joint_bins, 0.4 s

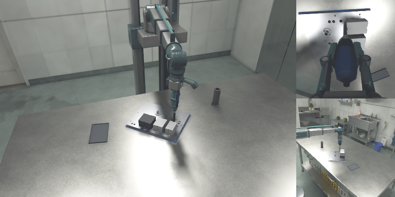R joints 9 89 160 160 -2 -87 -57, 829 -129 177, 3 -4 -100, 75 -66 5, 30. Torso joints 690. Base. Camera 1682 -464 831, -80 19 -57, 25 97 -4

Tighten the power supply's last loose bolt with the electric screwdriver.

128 126 129 129 128 130 128 53 128 128 128 128
